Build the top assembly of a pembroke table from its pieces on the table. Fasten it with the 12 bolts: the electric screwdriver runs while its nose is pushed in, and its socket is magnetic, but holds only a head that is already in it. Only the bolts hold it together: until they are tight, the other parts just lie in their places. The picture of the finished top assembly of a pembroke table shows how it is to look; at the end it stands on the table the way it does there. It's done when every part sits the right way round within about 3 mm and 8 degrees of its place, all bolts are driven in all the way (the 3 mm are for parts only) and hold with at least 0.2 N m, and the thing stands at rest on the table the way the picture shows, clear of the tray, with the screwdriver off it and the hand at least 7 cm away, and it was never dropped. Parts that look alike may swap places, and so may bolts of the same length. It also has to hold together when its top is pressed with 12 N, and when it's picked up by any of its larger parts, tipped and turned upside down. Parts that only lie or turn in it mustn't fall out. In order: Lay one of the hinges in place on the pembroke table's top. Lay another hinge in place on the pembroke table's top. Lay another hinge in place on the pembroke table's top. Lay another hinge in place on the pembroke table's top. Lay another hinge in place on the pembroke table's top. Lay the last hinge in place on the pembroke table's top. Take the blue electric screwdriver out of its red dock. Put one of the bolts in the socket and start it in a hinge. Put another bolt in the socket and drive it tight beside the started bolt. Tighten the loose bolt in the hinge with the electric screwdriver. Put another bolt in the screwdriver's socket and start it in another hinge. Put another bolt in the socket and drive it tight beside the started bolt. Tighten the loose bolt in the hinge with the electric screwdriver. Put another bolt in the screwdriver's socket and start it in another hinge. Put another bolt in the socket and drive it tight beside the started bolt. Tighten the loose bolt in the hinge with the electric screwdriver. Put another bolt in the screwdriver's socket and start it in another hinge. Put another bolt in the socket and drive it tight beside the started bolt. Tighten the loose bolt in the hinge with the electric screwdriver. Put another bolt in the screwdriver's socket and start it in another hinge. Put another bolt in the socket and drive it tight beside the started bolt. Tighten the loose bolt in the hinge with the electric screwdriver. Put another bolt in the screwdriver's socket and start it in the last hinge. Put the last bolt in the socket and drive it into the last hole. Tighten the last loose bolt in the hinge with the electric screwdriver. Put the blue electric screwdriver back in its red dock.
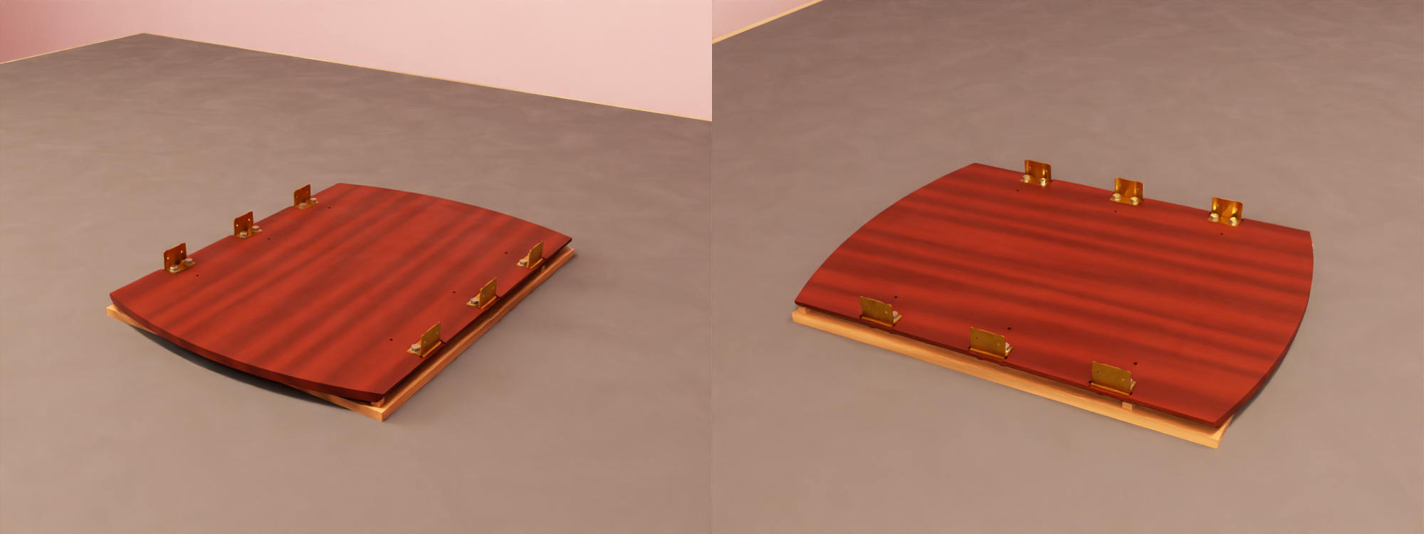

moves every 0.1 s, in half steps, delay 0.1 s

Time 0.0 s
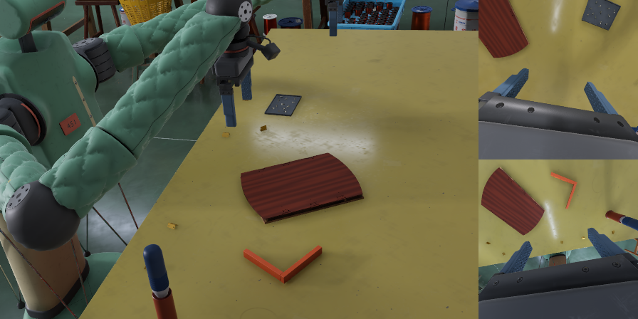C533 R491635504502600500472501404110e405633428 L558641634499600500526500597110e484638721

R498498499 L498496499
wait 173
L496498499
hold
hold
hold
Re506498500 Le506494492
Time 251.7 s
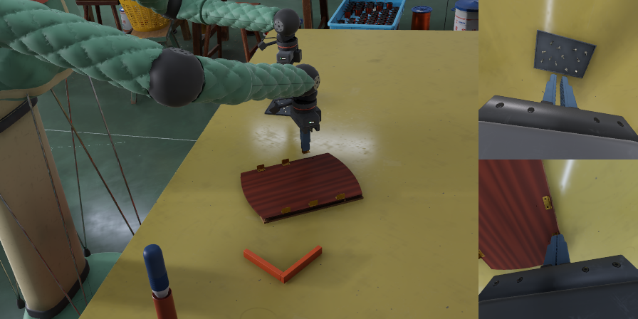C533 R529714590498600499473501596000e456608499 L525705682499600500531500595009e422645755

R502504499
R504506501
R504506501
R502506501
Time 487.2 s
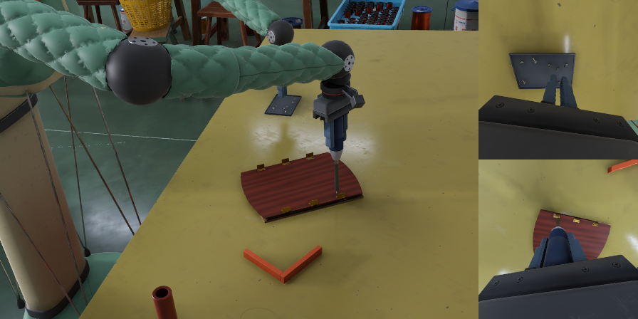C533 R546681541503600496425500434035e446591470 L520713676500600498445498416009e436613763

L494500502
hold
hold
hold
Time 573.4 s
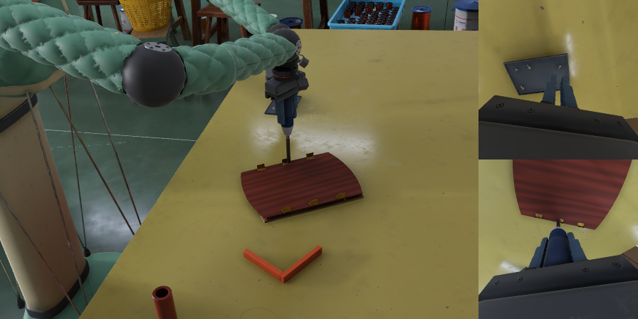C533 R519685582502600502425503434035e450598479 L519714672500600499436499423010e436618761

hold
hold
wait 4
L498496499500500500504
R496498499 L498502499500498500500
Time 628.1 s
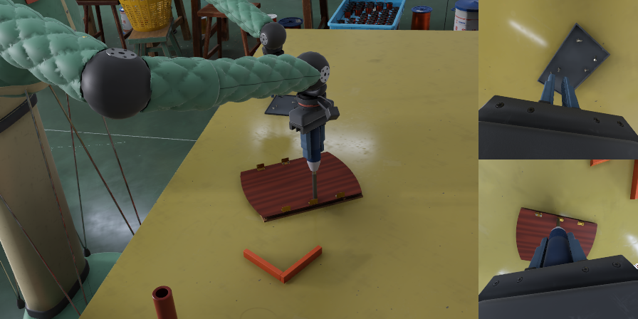C533 R532685537503600496425499434035e439592459 L514716682499600501600501506014e430615766

R498508499 L496534509
L498530509499502498503
L497520505
R496506499 L498514501502502499500
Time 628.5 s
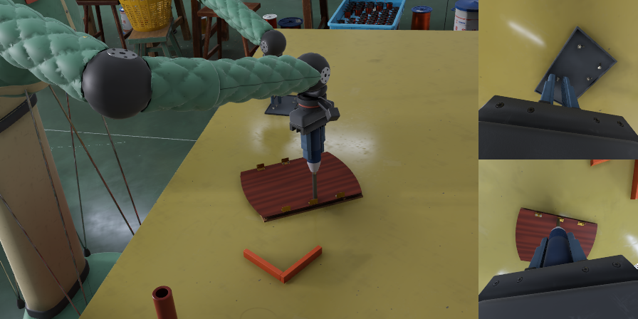C533 R532686537503600495425499434035e439592460 L513723684500600500600500504018e429617765

L498508499502500499495
R496504499 L498504499500500500483
R496500499
R496496499
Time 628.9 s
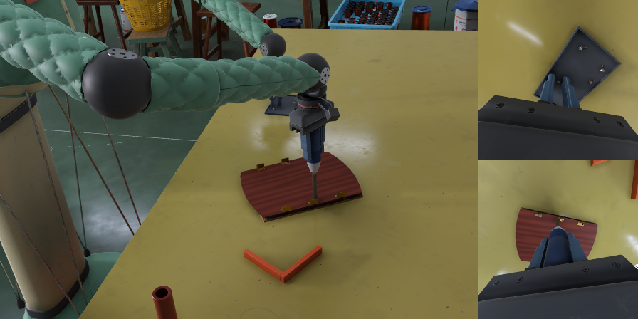C533 R532686537503600495425499434035e439592460 L513725685500600501600500504007e429619765

R496494499
R498494499
hold
hold
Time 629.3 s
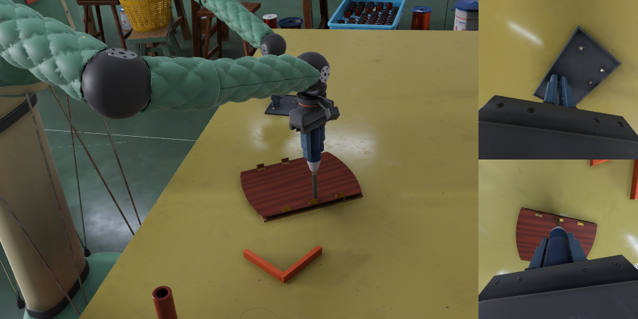C533 R532685537503600496425499434035e439592459 L513725685500600501600500504006e429619765

L499490498
L500486500
L506486500
L513488501
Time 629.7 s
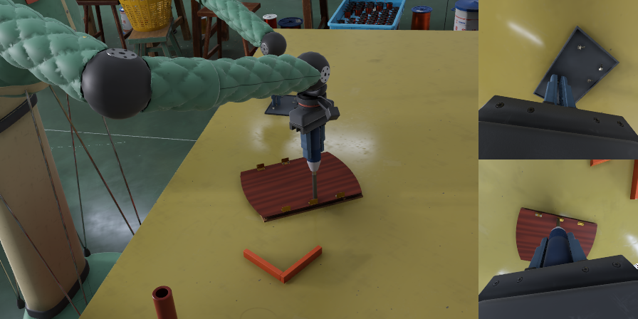C533 R532685537503600496425499434035e439592459 L514724685500600501600500504006e429618765

L513496501
L508504500
L501506498
L499504498500500500514
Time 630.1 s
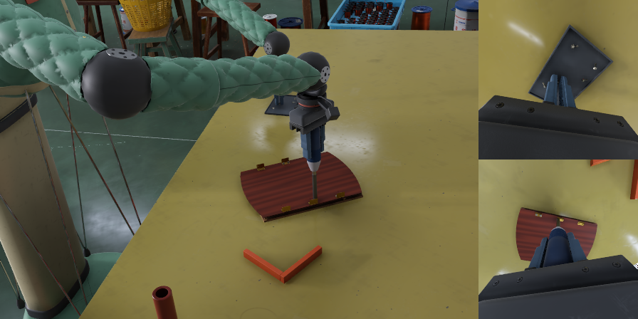C533 R532685537503600496425499434035e439592459 L517724685499600501600501504006e430619764

L498500501500500500504
L498498501
hold
L498496499
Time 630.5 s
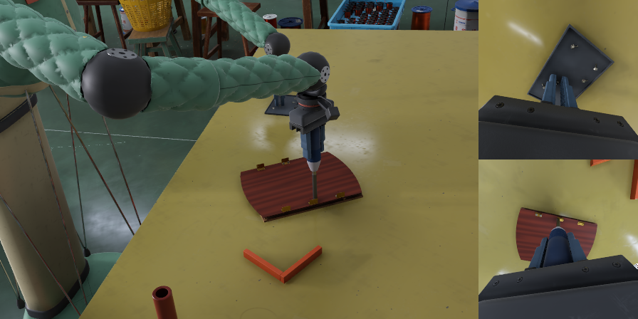C533 R532685537503600496425499434035e439592459 L517725685499600501600501504010e430620764

L498492499
L498486499
L499474496
L498464492
L498458486
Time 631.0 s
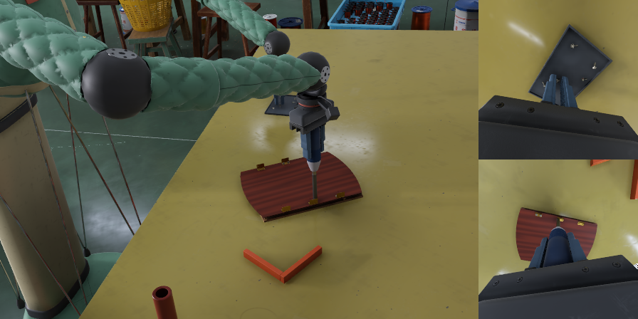C533 R532685537503600496425499434035e439592459 L517723685499600501600501504010e430619764

L498458484
L498464486
L499474488
L498486492
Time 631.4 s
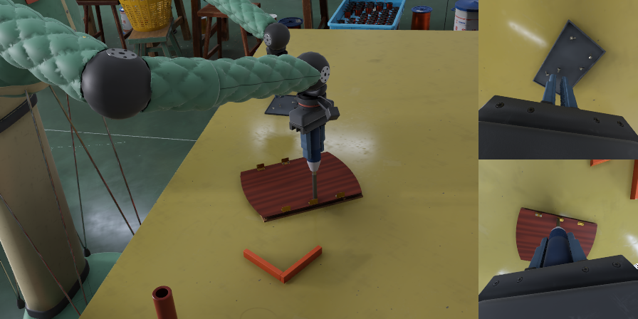C533 R532685537503600496425499434035e439592459 L517715682499600501600501504010e431616765

hold
L498496499
hold
hold
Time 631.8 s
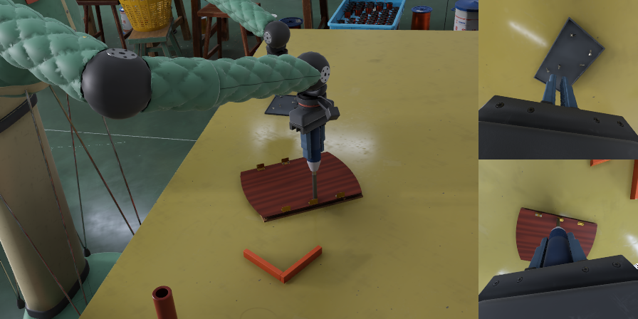C533 R532685537503600495425499434035e439592459 L517714681499600501600501504010e431616765

hold
hold
hold
hold
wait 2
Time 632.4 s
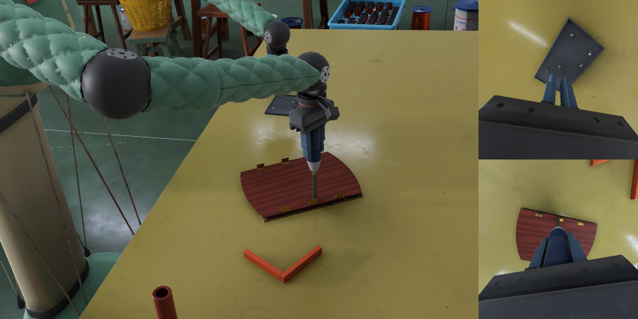C533 R532685537503600496425499434035e439592459 L517714681499600501600501504010e431616765

hold
hold
hold
hold
hold
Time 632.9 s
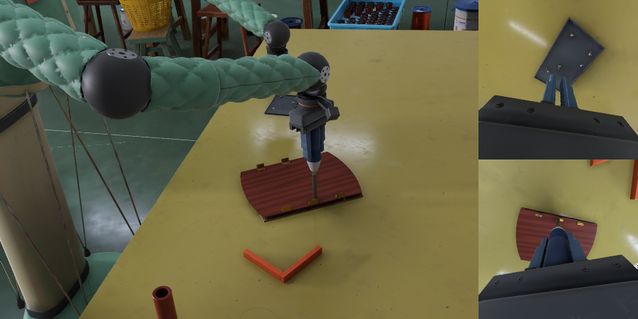C533 R532685537503600496425499434035e439592459 L517714681499600501600501504010e431616765

hold
hold
hold
hold
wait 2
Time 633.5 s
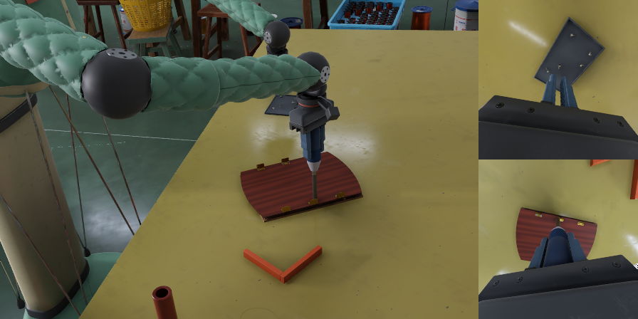C533 R532685537503600496425499434035e439592459 L517714681499600501600501504010e431616765

hold
hold
hold
hold
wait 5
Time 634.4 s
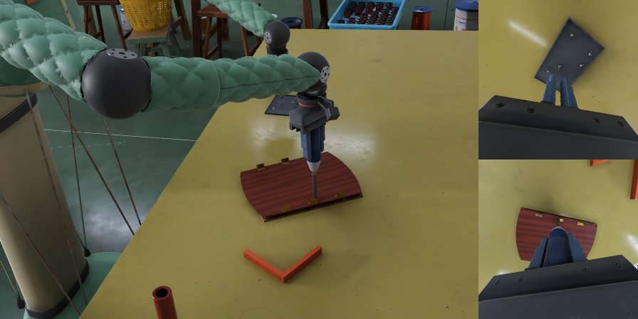C533 R532685537503600496425499434035e439592459 L517714681499600501600501504010e431616765

hold
hold
hold
hold
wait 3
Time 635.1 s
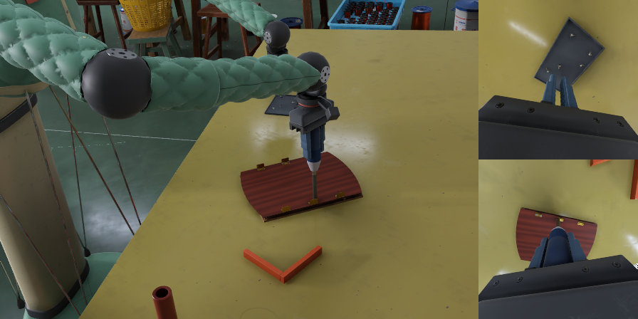C533 R532685537503600496425499434035e439592459 L517714681499600501600501504010e431616765

hold
hold
hold
hold
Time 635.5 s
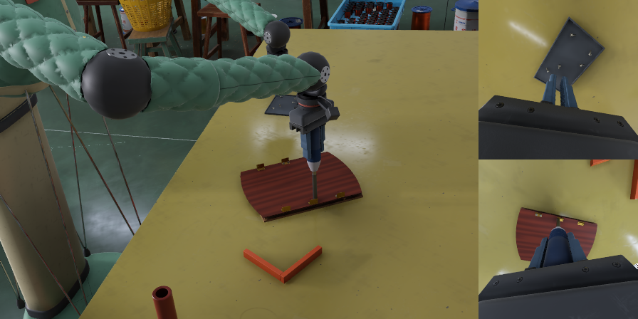C533 R532685537503600496425499434035e439592459 L517714681499600501600501504010e431616765

hold
hold
hold
hold
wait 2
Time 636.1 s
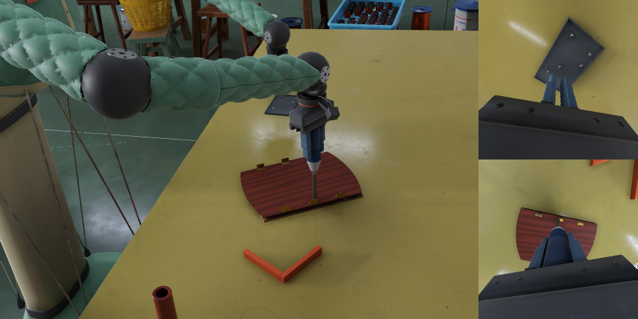C533 R532685537503600496425499434035e439592459 L517714681499600501600501504010e431616765

hold
hold
hold
hold
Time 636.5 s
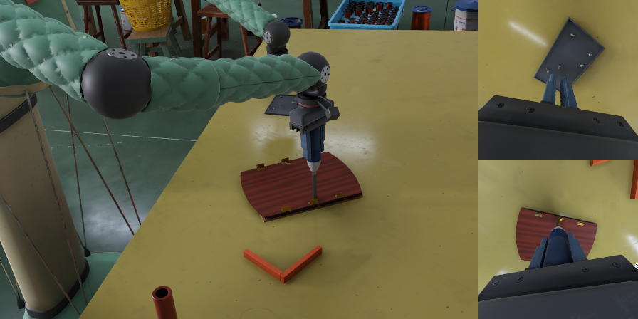C533 R532685537503600496425499434035e439592459 L517714681499600501600501504010e431616765

hold
hold
hold
hold
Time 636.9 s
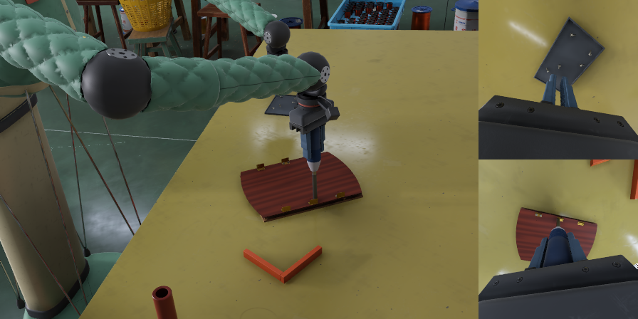C533 R532685537503600496425499434035e439592459 L517714681499600501600501504010e431616765

hold
hold
hold
hold
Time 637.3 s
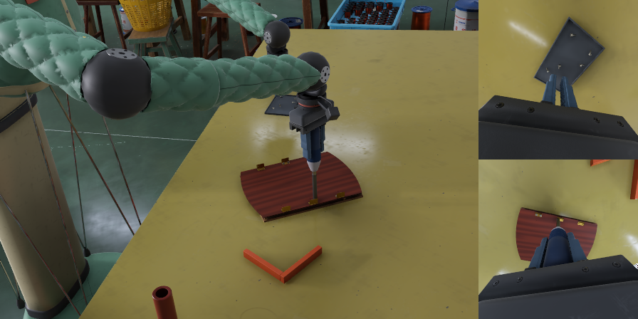C533 R532685537503600496425499434035e439592459 L517714681499600501600501504010e431616765

hold
hold
hold
hold
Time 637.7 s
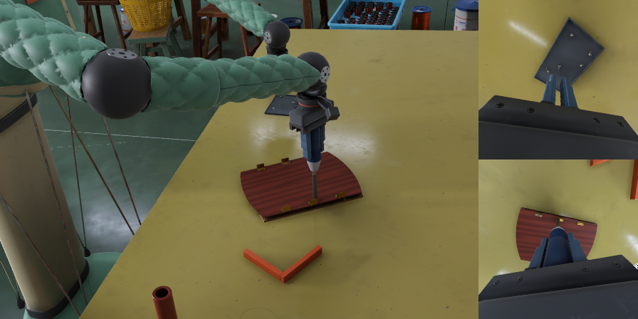C533 R532685537503600496425499434035e439592459 L517714681499600501600501504010e431616765

hold
hold
hold
hold
hold
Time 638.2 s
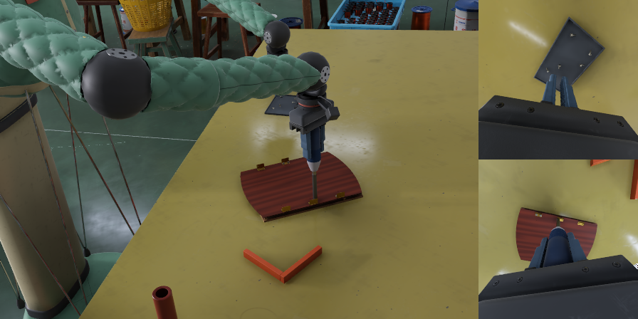C533 R532685537503600496425499434035e439592459 L517714681499600501600501504010e431616765

hold
hold
hold
hold
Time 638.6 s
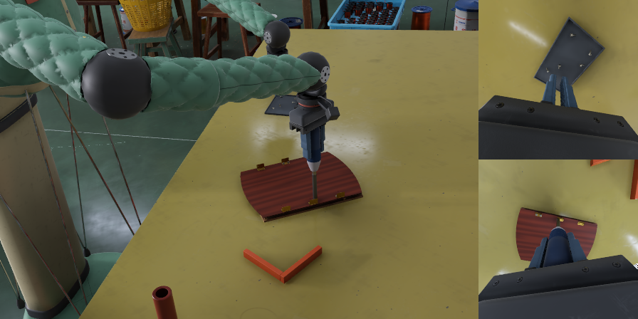C533 R532685537503600496425499434035e439592459 L517714681499600501600501504010e431616765

hold
hold
hold
hold
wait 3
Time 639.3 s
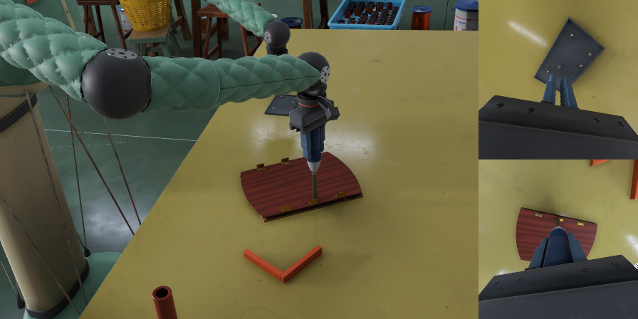C533 R532685537503600496425499434035e439592459 L517714681499600501600501504010e431616765

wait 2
R496496501
R497498503499500498500
R496500507495500497500 L498498499
R492500517486500495500 L498506499
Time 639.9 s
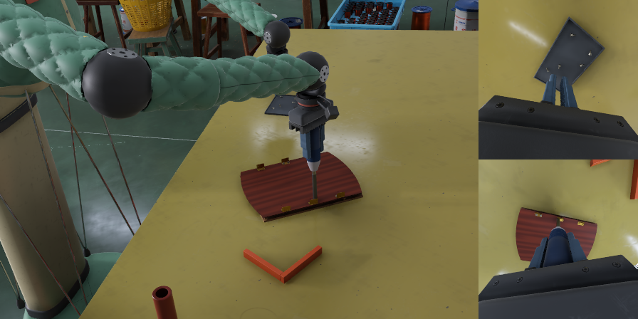C533 R532685537504600494425499434035e439592459 L517714681499600501600501504010e431616765

R490500525479500493500 L498516499502498499500
R490502530478500494500 L498528499502496499500
R490504530478500494500 L498534499499496498500
R489504528479500493500 L497532497499496498500
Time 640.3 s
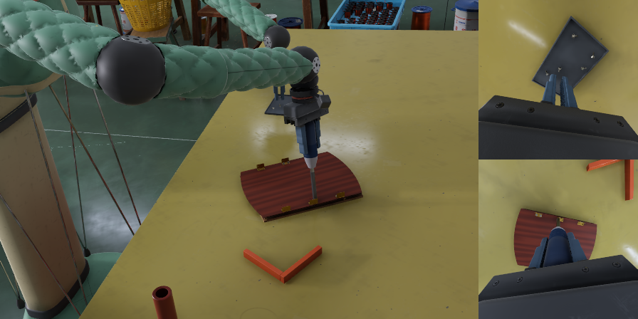C533 R530686543508597478424491435035e444589466 L517719681499600501600501506010e431618764

R489504526481500493500 L498528499
R489504522484500494500 L498520499
R490502517488500495500 L498512499
R493496510493500498500 L498504499
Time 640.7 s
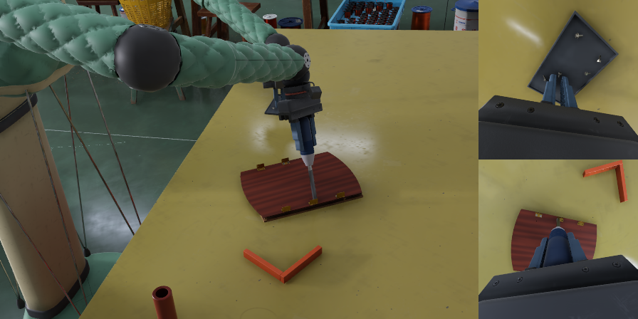C533 R528687548513592463424485437035e450588475 L517725681500600501600500507010e431622762

R495492505 L498500499
hold
hold
hold
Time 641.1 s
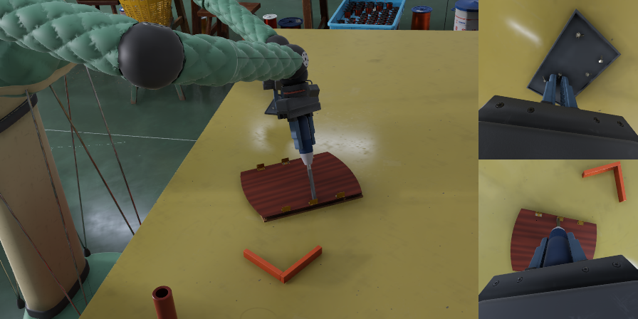C533 R528687549513592462424485437035e451587476 L517726681500600501600500507010e431622762

hold
hold
R498494499 L498496499
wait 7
L498496499500500500490
hold
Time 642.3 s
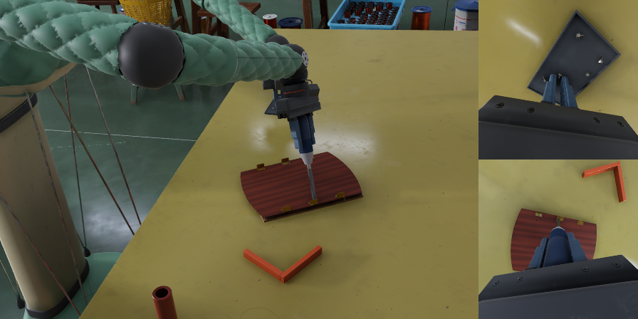C533 R528687549513591462424485437035e451587477 L517726681500600501600500507010e431622762

hold
hold
hold
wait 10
R497488503 L498490499
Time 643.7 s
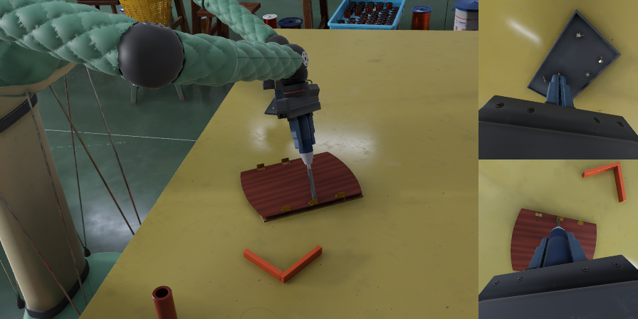C533 R528687549513591462424485437035e451587477 L517726681500600501600500507002e431622762

R496480507500498500500 L498482499498496501500
R493470519502496501500 L498472492495488504500
R491464534503494503500 L498468484491476507500
R492456554505490505500 L499466473486460510500
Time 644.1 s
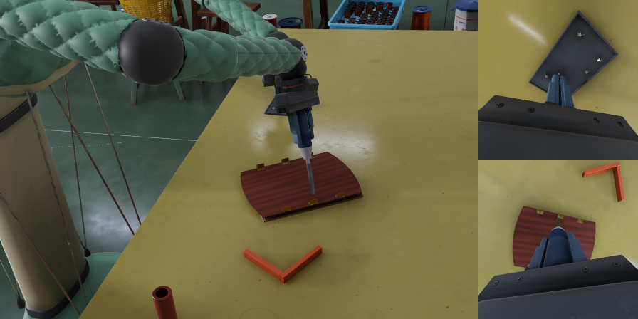C533 R527683552513592463425485436035e451586477 L517722680498600498599502513002e431621762

R490452569508486508500 L499468465481444514500
R489450582511482509500 L500470456477432521500
R488452591513480509500 L499474451476426525500
R488456592513480511500 L498476449476424532500e509528481
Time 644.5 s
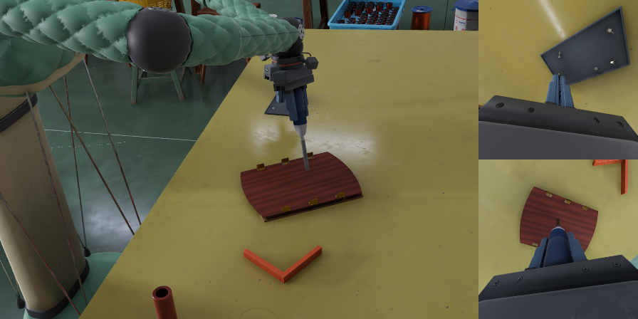C533 R526674568511595470434485427035e454583482 L517716671490598481583518552002e431622762

R488458599515478510500 L500478448477424536500
R489462596515476508500 L503478449480426539500
R490462598515476508500 L498480449481426545500
R492466598515478508500 L499480451482430548500
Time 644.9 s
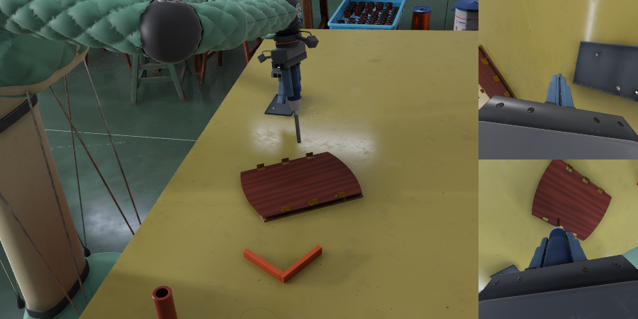C533 R524666589508598482448489415035e458582491 L517712660481589458535546582002e431627760

R490470600515478508500 L499482451483434552500
R487476595514476506500 L501484452486438556500
R487480589514478505500 L503486451487440560500
R489488572513482503500 L501488452489444563500
